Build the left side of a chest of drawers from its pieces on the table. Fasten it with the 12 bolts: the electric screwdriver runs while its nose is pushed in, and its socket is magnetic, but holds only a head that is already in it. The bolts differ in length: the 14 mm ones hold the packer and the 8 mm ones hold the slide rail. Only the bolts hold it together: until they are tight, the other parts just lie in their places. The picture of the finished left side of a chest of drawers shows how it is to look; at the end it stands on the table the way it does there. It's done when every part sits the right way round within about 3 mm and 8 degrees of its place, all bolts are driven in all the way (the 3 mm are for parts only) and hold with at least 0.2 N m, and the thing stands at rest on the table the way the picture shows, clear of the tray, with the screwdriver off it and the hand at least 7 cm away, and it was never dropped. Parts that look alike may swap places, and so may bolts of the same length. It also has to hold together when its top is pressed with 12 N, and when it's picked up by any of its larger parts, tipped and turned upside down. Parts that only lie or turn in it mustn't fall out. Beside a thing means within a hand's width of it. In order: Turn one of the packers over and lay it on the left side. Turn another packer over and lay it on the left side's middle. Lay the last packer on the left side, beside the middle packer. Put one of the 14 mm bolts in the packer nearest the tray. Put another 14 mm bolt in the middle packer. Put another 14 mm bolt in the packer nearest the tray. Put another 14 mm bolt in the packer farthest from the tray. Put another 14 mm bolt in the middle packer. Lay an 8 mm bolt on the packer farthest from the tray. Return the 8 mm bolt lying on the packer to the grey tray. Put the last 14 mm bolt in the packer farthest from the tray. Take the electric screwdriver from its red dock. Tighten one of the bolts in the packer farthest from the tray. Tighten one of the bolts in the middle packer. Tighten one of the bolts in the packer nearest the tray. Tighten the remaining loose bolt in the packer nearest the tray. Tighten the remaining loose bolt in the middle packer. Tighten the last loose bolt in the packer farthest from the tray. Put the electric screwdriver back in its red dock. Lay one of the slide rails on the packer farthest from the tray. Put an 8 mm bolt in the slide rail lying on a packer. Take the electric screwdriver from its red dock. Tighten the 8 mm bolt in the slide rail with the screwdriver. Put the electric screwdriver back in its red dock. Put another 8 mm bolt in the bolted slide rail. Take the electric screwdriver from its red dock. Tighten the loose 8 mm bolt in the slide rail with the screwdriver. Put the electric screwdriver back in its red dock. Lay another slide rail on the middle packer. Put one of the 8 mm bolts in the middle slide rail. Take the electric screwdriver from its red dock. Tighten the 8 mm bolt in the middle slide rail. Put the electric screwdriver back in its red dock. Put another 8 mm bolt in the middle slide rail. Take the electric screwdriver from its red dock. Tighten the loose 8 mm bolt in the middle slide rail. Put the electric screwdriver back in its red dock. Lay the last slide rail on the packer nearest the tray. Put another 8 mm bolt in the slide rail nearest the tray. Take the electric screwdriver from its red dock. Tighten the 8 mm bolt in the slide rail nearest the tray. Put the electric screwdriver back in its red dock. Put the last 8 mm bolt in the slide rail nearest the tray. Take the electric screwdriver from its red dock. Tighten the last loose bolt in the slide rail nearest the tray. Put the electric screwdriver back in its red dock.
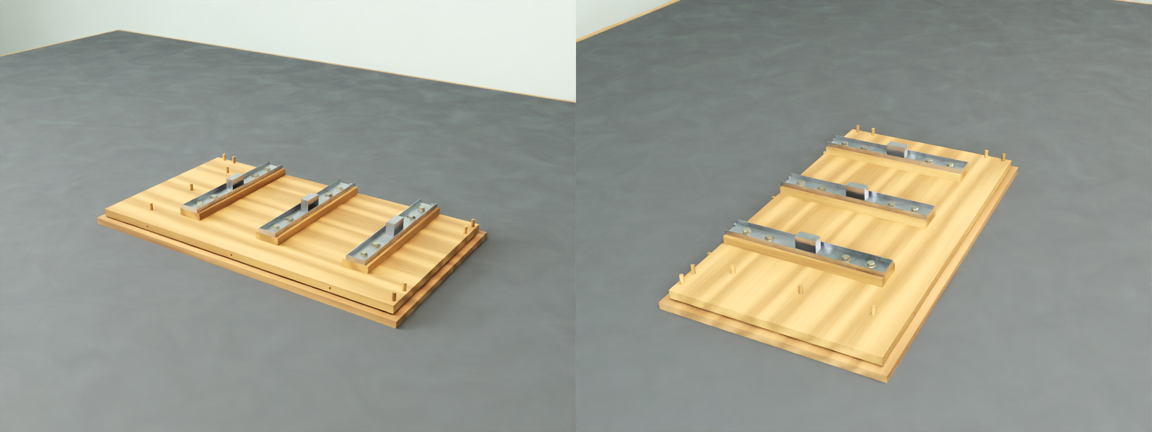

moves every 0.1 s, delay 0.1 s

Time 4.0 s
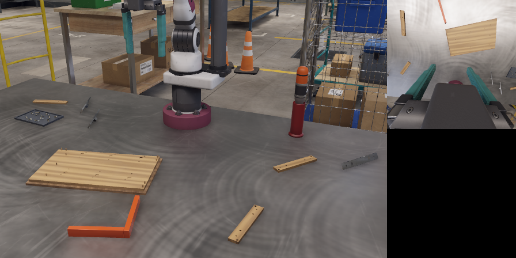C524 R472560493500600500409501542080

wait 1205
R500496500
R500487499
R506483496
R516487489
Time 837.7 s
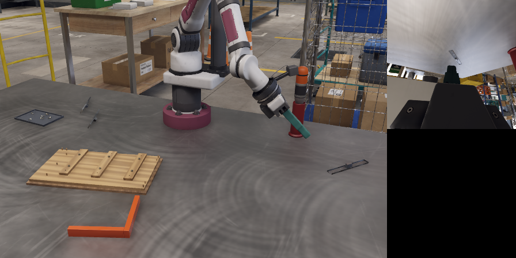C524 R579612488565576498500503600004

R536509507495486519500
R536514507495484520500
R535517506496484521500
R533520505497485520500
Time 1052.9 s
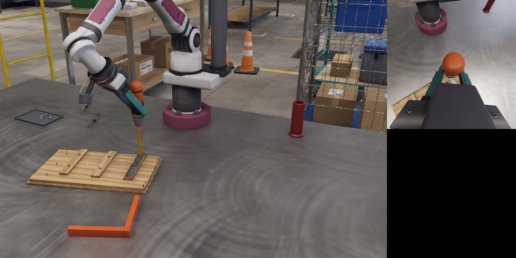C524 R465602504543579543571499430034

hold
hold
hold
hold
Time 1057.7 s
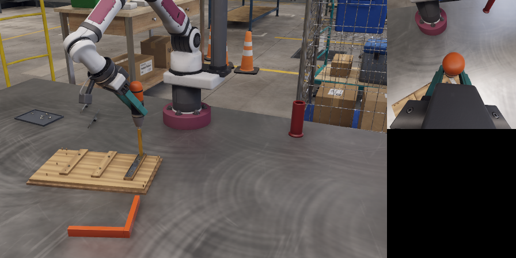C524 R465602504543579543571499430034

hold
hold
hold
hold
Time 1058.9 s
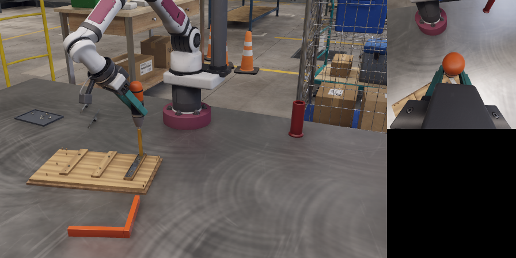C524 R465602504543579543571499430034

hold
hold
hold
hold
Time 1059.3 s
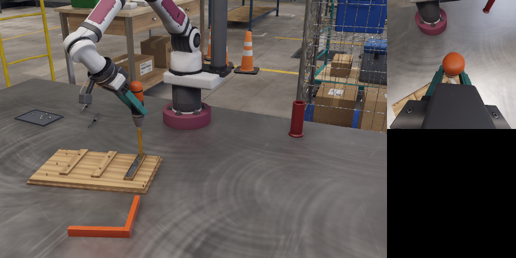C524 R465602504543579543571499430034

hold
hold
hold
hold
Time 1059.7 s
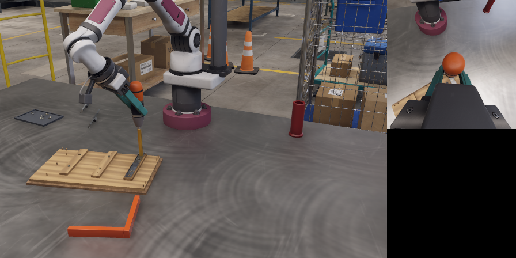C524 R465602504543579543571499430034

hold
hold
hold
hold
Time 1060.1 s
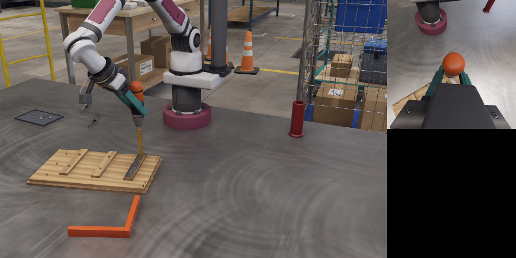C524 R465602504543579543571499430034

hold
hold
hold
hold
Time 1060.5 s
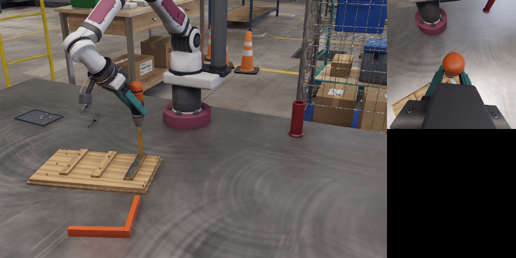C524 R465602504543579543571499430034

hold
hold
hold
hold
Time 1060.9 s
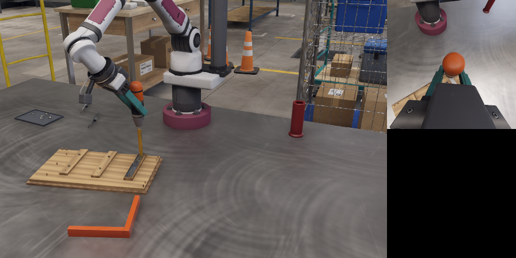C524 R465602504543579543571499430034

hold
hold
hold
hold
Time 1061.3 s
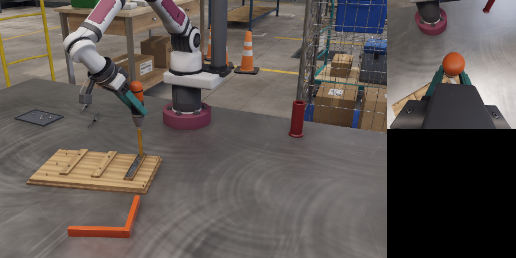C524 R465602504543579543571499430034

hold
hold
hold
hold
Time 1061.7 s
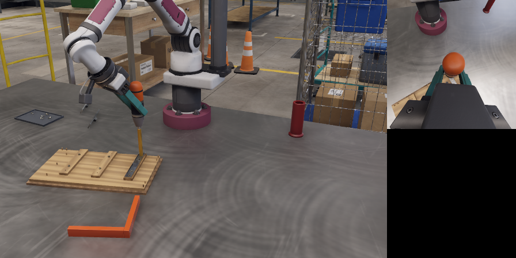C524 R465602504543579543571499430034

hold
hold
hold
hold
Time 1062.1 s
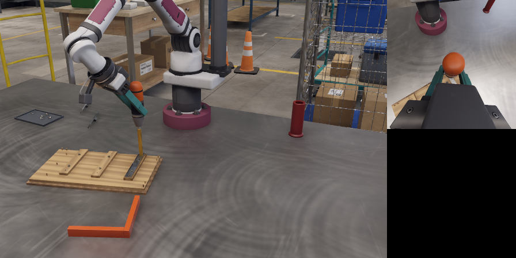C524 R465602504543579543571499430034

hold
hold
hold
hold
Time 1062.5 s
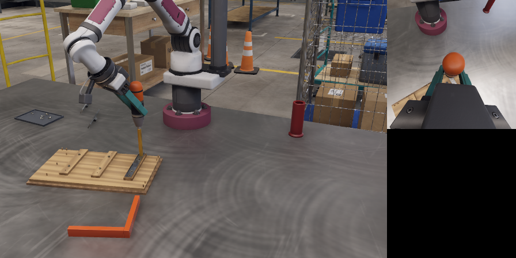C524 R465602504543579543571499430034

hold
hold
hold
hold
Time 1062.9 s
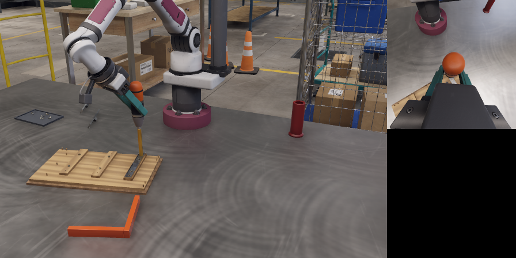C524 R465602504543579543571499430034

hold
hold
hold
hold
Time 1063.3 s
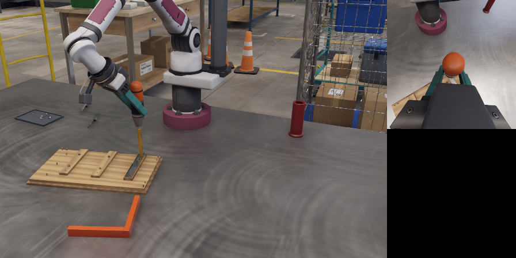C524 R465602504543579543571499430034

hold
hold
hold
hold
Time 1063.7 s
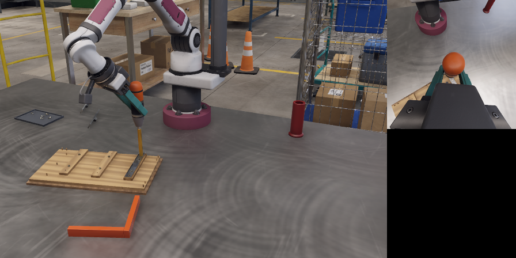C524 R465602504543579543571499430034

hold
hold
hold
hold
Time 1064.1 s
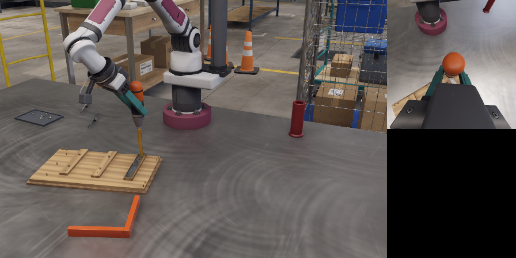C524 R465602504543579543571499430034

hold
hold
hold
hold
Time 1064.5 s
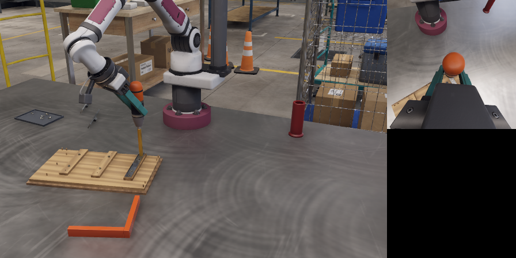C524 R465602504543579543571499430034

hold
hold
hold
hold
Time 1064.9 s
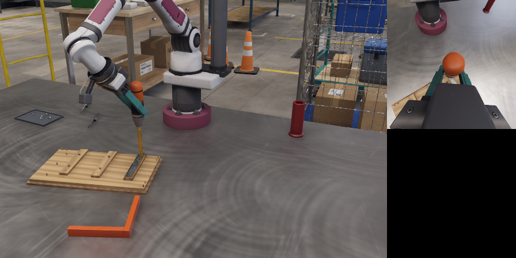C524 R465602504543579543571499430034

hold
hold
hold
hold
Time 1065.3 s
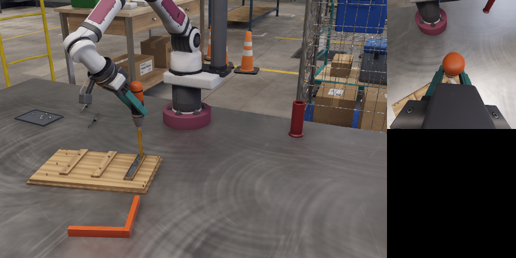C524 R465602504543579543571499430034

hold
hold
hold
hold
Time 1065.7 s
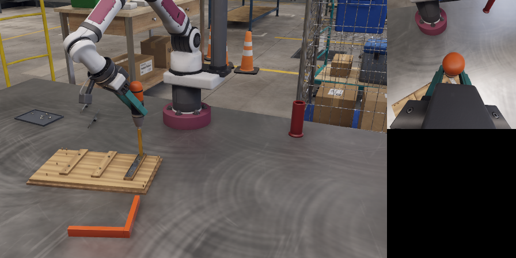C524 R465602504543579543571499430034

hold
hold
hold
hold
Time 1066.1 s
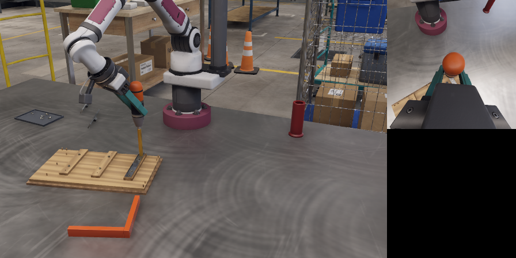C524 R465602504543579543571499430034

hold
hold
hold
hold
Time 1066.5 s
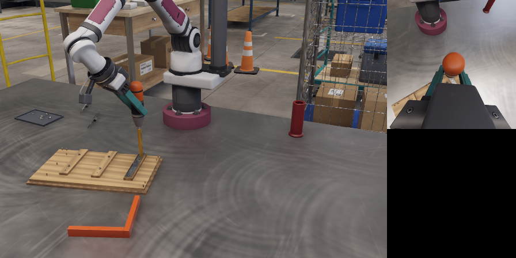C524 R465602504543579543571499430034

hold
hold
hold
hold
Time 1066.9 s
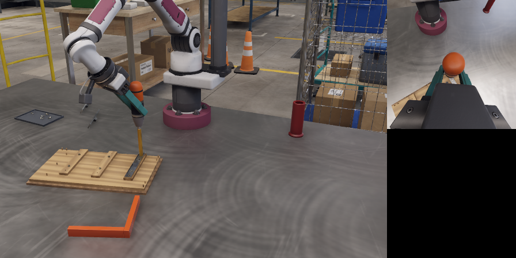C524 R465602504543579543571499430034

hold
hold
hold
hold
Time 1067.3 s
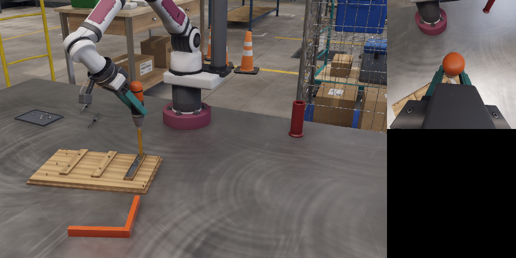C524 R465602504543579543571499430034

hold
hold
hold
hold
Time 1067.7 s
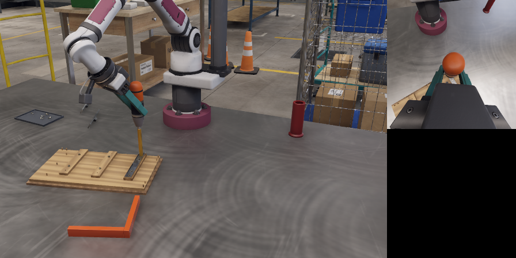C524 R465602504543579543571499430034

hold
hold
hold
hold
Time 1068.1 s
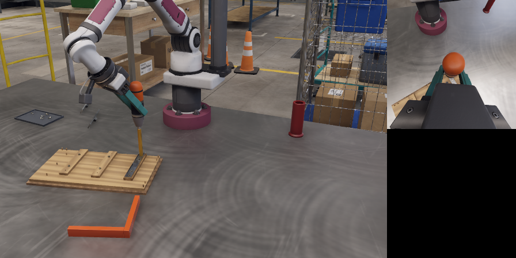C524 R465602504543579543571499430034

hold
hold
hold
hold
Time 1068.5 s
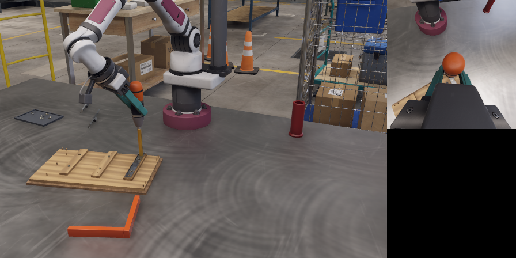C524 R465602504543579543571499430034

hold
hold
hold
hold
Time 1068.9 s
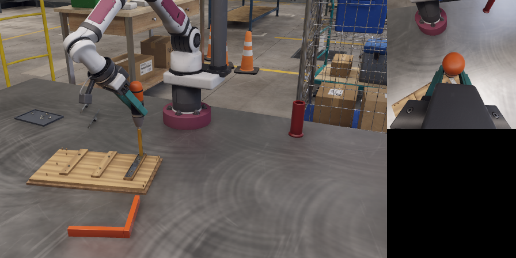C524 R465602504543579543571499430034

hold
hold
hold
hold
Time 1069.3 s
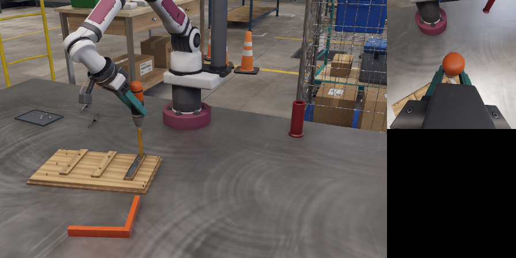C524 R465602504543579543571499430034

hold
hold
hold
hold
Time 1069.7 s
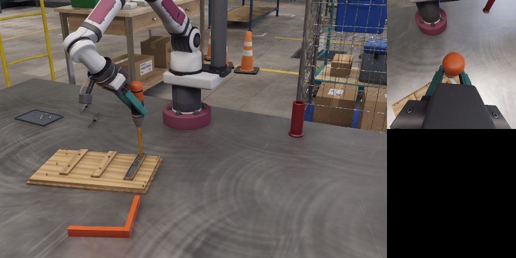C524 R465602504543579543571499430034

hold
hold
hold
hold
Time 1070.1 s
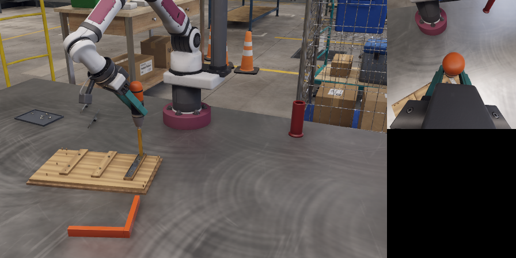C524 R465602504543579543571499430034

hold
hold
hold
hold
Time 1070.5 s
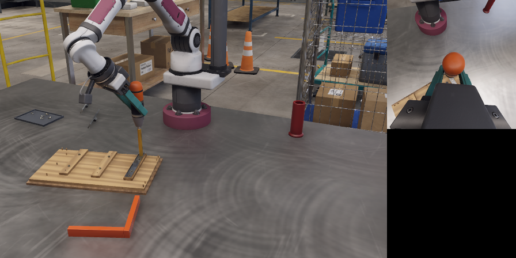C524 R465602504543579543571499430034

hold
hold
hold
hold
